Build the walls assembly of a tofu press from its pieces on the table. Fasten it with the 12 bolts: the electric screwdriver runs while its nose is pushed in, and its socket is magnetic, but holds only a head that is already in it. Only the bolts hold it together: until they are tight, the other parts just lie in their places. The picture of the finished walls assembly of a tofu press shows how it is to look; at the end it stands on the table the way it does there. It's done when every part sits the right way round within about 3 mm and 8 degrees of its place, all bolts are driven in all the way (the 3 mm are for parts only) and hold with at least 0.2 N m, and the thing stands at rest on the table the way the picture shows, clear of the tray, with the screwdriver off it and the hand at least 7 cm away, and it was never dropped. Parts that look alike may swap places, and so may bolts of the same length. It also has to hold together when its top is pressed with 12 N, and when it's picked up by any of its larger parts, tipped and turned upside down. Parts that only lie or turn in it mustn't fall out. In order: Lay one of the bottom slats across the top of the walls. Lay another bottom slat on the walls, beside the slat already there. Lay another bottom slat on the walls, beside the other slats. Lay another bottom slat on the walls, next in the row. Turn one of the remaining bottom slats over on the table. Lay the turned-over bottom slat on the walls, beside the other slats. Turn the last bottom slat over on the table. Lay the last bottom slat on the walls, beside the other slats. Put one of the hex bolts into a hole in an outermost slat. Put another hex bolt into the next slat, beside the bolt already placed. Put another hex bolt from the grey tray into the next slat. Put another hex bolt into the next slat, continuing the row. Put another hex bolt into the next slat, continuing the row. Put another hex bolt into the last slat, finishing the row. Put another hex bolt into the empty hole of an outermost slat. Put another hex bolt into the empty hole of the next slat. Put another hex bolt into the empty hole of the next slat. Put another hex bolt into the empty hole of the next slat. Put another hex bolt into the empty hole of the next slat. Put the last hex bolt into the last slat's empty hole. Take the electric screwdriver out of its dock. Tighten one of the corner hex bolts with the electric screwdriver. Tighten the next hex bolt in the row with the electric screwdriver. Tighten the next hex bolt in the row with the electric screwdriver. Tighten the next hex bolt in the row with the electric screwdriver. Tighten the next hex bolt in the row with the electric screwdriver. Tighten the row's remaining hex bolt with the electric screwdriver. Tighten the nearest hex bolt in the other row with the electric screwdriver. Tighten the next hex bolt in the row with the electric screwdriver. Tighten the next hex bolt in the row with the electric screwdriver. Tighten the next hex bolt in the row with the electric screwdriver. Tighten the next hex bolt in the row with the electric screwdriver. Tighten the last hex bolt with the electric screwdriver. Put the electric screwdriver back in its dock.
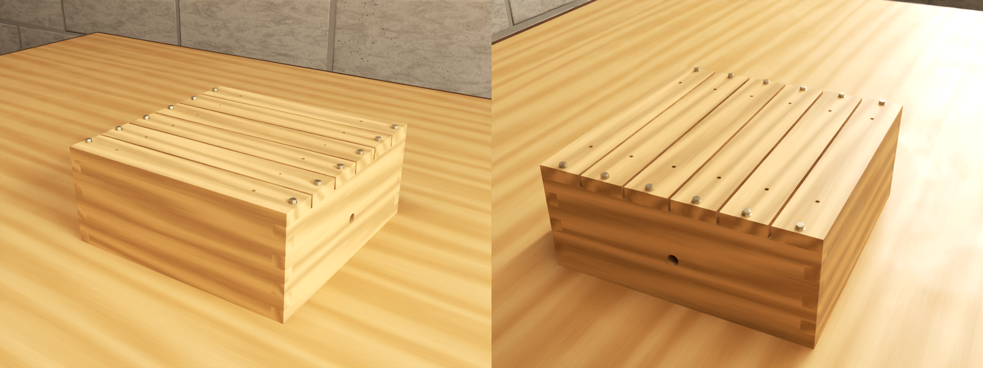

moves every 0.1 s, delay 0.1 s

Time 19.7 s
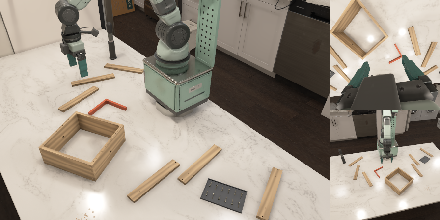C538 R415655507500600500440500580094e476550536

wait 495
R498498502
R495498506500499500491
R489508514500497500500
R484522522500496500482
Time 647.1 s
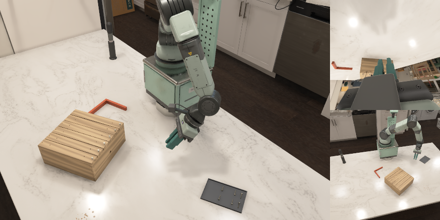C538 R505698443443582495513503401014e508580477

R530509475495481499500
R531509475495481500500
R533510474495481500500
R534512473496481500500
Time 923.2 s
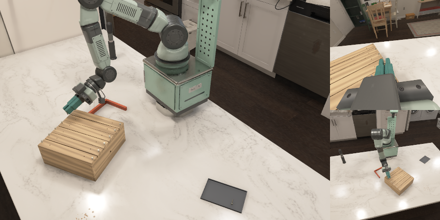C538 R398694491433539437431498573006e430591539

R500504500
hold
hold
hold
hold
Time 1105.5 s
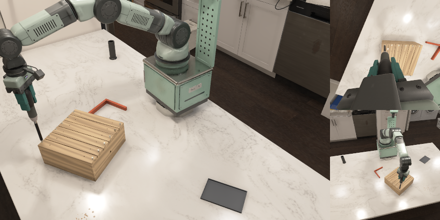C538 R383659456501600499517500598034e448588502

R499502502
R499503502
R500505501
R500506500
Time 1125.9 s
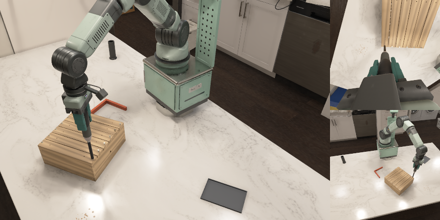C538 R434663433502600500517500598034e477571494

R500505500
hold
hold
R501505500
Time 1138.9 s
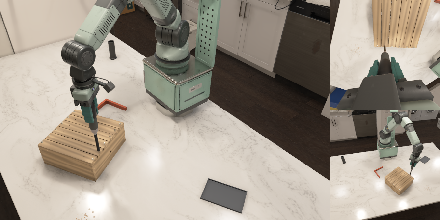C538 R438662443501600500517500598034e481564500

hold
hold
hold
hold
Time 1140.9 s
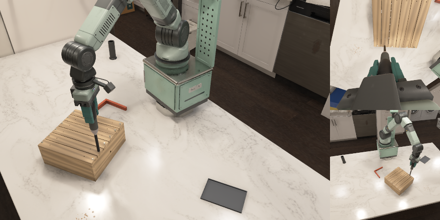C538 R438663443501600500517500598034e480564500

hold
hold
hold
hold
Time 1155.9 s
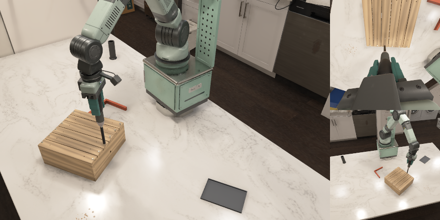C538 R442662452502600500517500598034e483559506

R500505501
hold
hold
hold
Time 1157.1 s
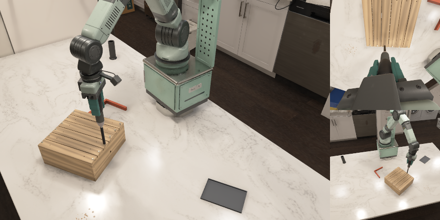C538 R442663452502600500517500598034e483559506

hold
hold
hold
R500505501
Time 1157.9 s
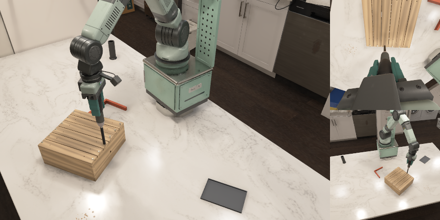C538 R442663452502600500517500598034e483559506

hold
hold
R500505500
hold
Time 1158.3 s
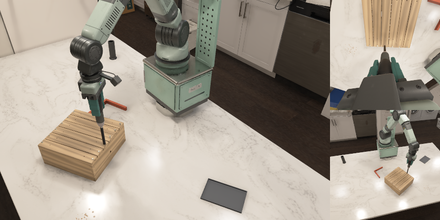C538 R442663452502600500517500598034e483559506

hold
hold
hold
hold
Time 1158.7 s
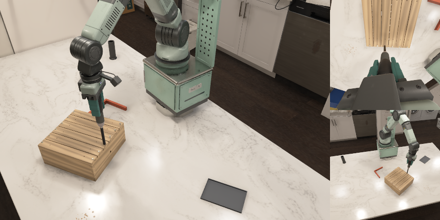C538 R442663452502600500517500598034e483559505

R501505501
hold
hold
R500504500
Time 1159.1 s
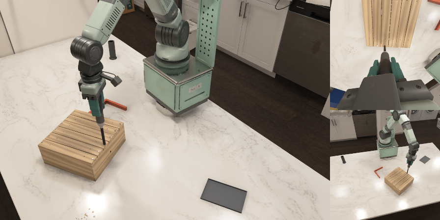C538 R442663452501600500517500598034e483559506

hold
R500505500
hold
hold
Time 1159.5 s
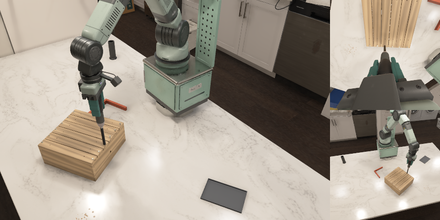C538 R442663452501600500517500598034e483559505

hold
hold
hold
hold
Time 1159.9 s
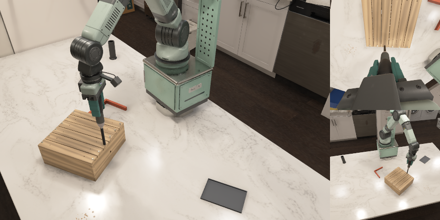C538 R442664452501600500517500598034e483559505

R500505501
hold
hold
hold
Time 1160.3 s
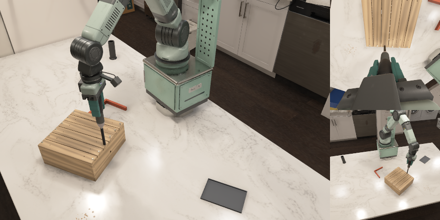C538 R442664452502600500517500598034e483559505

hold
hold
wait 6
R500505500
hold
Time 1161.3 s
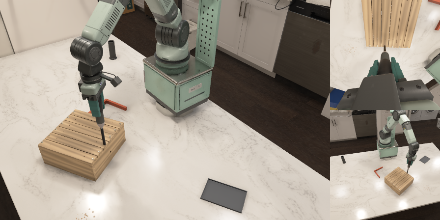C538 R442664452502600500517500598034e483559505

hold
hold
hold
hold
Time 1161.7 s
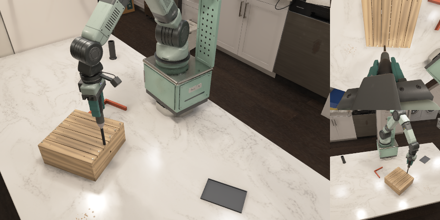C538 R442664452502600500517500598034e483559505

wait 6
R500502501
R501490500
R502482502
R504485506
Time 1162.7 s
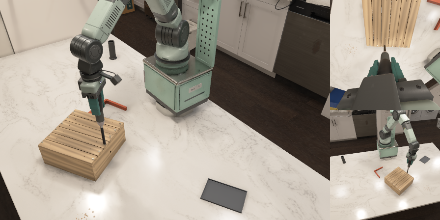C538 R443660452501600499517500598034e484558507

R505492513
R508496520
R509498523
R507501517
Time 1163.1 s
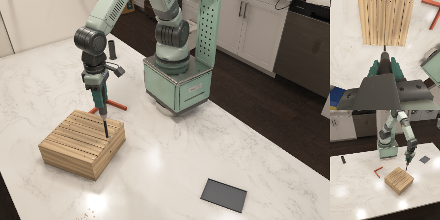C538 R446658460501600499517501598034e487554513

R503503510
R501502504
hold
hold
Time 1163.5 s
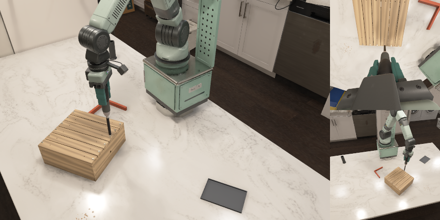C538 R447659462501600499518500598034e488553514

hold
hold
hold
hold
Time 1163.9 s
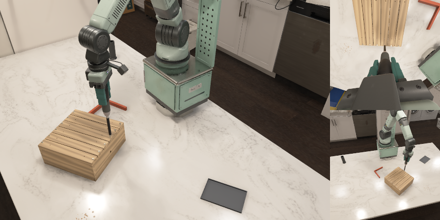C538 R447659462501600499518500598034e488553514

hold
hold
hold
hold
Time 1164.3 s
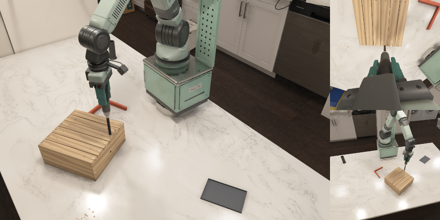C538 R447659462501600499518500598034e488553514

hold
hold
hold
hold
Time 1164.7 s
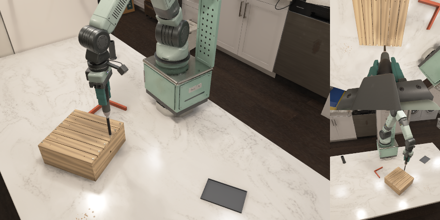C538 R447659462501600499518500598034e488553514

hold
hold
hold
hold
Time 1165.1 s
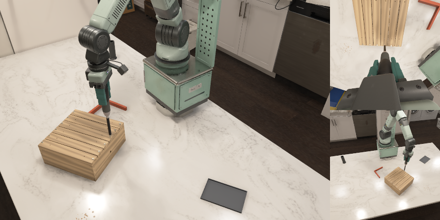C538 R447659462501600499518500598034e488553514

hold
hold
hold
hold
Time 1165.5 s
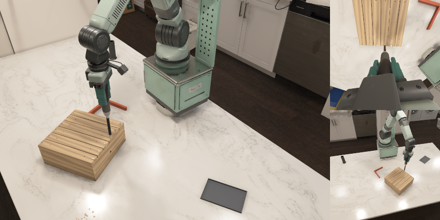C538 R447659462501600499518500598034e488553514

hold
hold
hold
hold
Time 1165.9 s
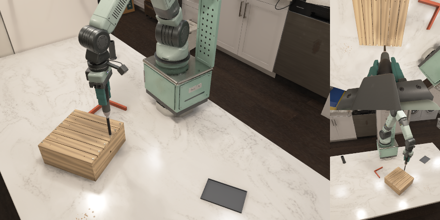C538 R447659462501600499518500598034e488553514

hold
hold
hold
hold
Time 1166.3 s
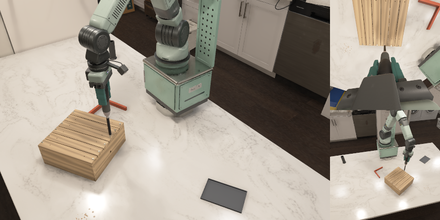C538 R447659462501600499518500598034e488553514

hold
hold
hold
hold
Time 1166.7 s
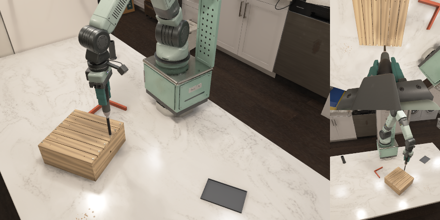C538 R447659462501600499518500598034e488553514

hold
hold
hold
hold
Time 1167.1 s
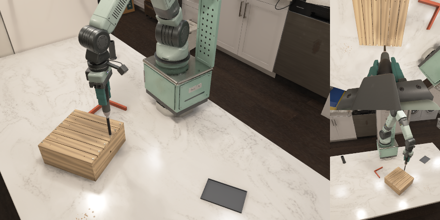C538 R447659462501600499518500598034e488553514

hold
hold
hold
hold
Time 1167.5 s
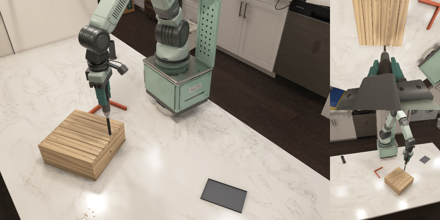C538 R447659462501600499518500598034e488553514

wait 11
R499501500
R499502499
R499503499
R500504499
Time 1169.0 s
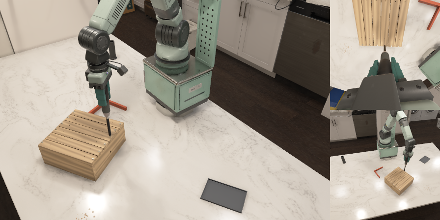C538 R447660462501600499518500598034e487553514

R500505500
R500505501
hold
hold
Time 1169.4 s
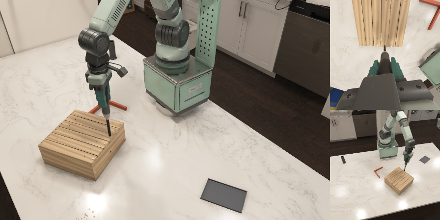C538 R447661462501600499518500598034e487554513

R500504500
hold
R500504501
R500504501
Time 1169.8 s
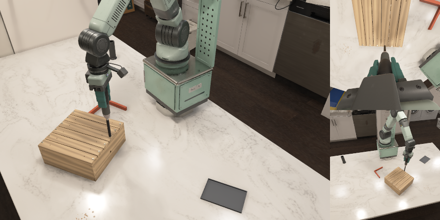C538 R446662462501600499517501598034e487554513

R500505501
hold
R500505500
hold
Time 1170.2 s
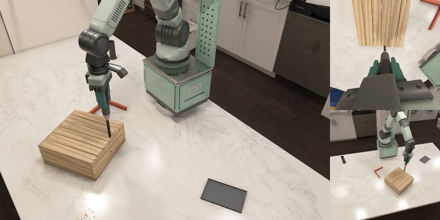C538 R446662462501600499517501598034e487554513

hold
R500504500
hold
hold
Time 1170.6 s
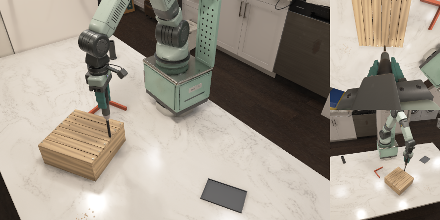C538 R446662462501600500518500598034e486554512

hold
hold
R500505500
hold
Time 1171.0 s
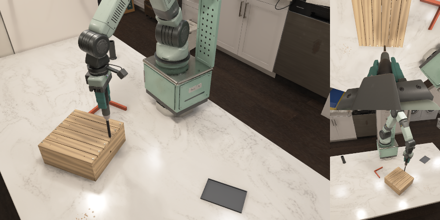C538 R446662462501600500517500598034e486554512

hold
R500503501
R500504501
hold
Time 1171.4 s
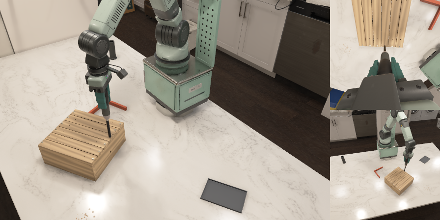C538 R446662462502600499517500598034e486554512

hold
hold
hold
hold
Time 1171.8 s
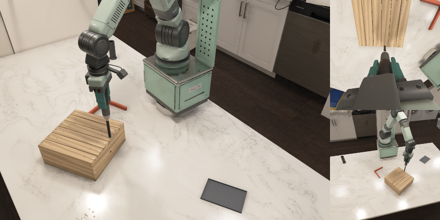C538 R446663462502600499517500598034e486554512

R500504500
hold
hold
R500504501
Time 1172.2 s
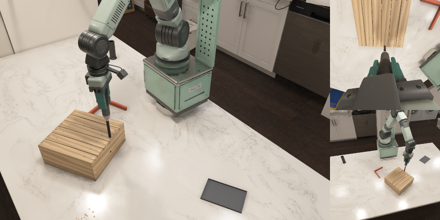C538 R446663462502600500517500598034e486555512

hold
hold
R500504500
hold
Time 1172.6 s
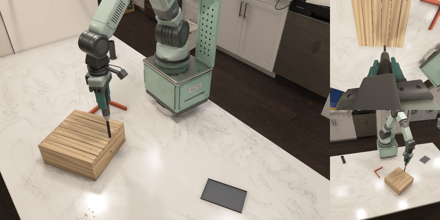C538 R446663462502600499517500598034e486554512

hold
R500504501
hold
hold
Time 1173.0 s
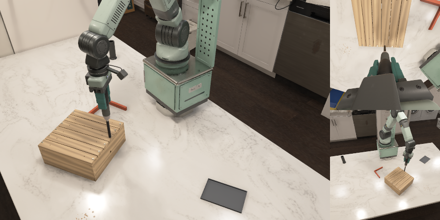C538 R446663462502600499517500598034e486555512

R500504500
hold
hold
hold
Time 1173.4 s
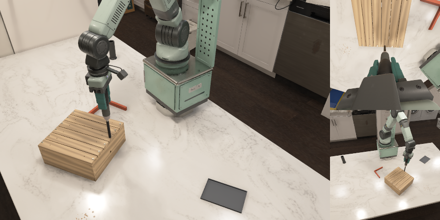C538 R446663462502600500517500598034e486555512

R500504501
hold
hold
R500504500
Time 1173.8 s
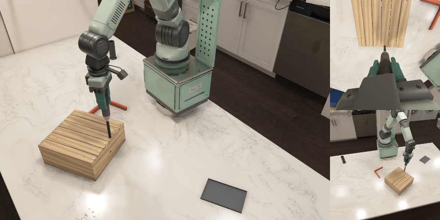C538 R446663462502600499517500598034e486555512

hold
hold
R500504501
hold
